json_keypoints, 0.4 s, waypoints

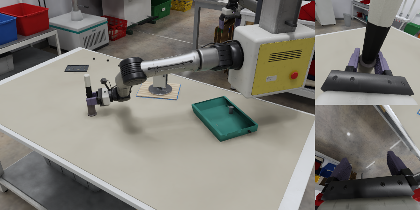R 520 -81 325, 0 0 -100, 0 100 0, 94. L 316 789 92, 12 99 -10, 99 -12 1, 39. Base. Camera -1063 837 899, 81 -24 -53, -29 -96 -1
{"right": {"points": [519.7, -80.7, 445.1, 519.7, -137.8, 325.1, 519.8, -23.8, 325.0]}, "left": {"points": [301.3, 670.3, 103.5, 345.5, 785.1, 91.7, 287.0, 792.4, 91.3]}, "base": [0.0, 0.0, 0.000]}

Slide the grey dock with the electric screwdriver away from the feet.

{"right": {"points": [520.4, -77.7, 445.4, 520.5, -134.5, 325.3, 520.6, -20.5, 325.5]}, "left": {"points": [232.9, 680.6, 112.0, 270.5, 796.7, 101.5, 222.2, 802.1, 101.5]}, "base": [0.0, -0.2, 0.000]}
